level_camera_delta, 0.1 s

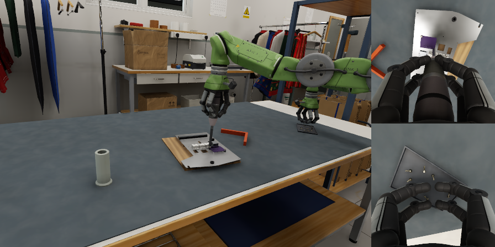R 699 370 1243, 4 100 1, -21 0 98, 5, tips 18 -11 130, 18 11 131, -18 11 131, -18 -11 131. L 123 236 858, -2 100 0, -85 -1 -53, 5, tips 20 10 144, 18 -12 144, -18 -13 144, -18 16 145. Base. Camera 404, 2 31 95, 100 -6 0

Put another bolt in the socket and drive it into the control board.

R500500500500500500501t500500500i500501500m500500500r500501500 L500500500500500500495t498486493i500524487m500525487r500473486 B500500500
